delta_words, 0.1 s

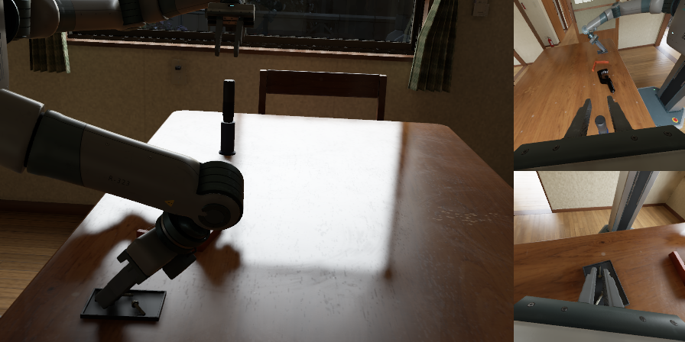R -198 466 796, -61 74 28, 42 0 91, 15. L -72 203 1623, -3 59 -80, -100 0 4, 38. Base. Camera 490, 1 31 95, 100 -4 0

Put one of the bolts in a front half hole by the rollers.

R right 1 down 6 near 1 cw 1 L right 0 B500500500
